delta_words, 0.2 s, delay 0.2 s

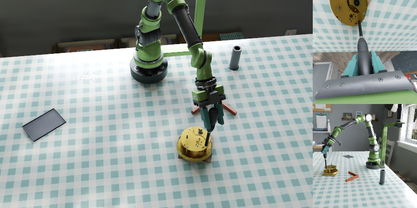R 187 998 766, 22 82 -53, 92 0 39, 39. Camera 1974, 0 76 65, 100 0 0

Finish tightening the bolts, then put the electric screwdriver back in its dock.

R down 5 tipaway 0 close 10
